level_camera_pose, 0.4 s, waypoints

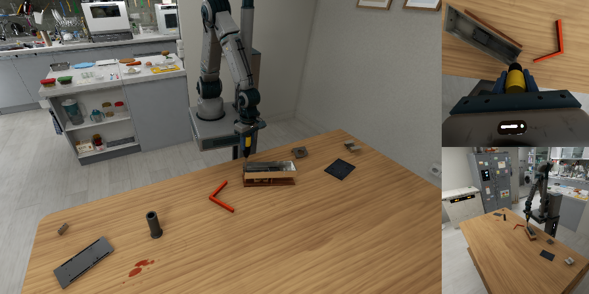R 106 595 827, 1 100 -2, -79 0 -61, 34. Base. Camera 811, -1 59 81, 100 2 0
R527649457501600498421500439034 B500500500

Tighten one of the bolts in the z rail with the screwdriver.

R526650457501600499421500438000
